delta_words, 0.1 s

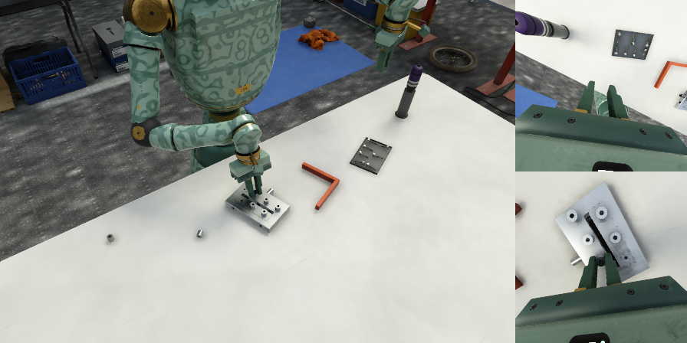R -6 870 712, 14 97 -21, -83 0 -55, 15. L 391 644 1037, 0 100 0, -63 1 -78, 24. Base. Camera 911, 0 74 67, 100 0 0

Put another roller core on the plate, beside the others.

R down 1 close 15 L right 0
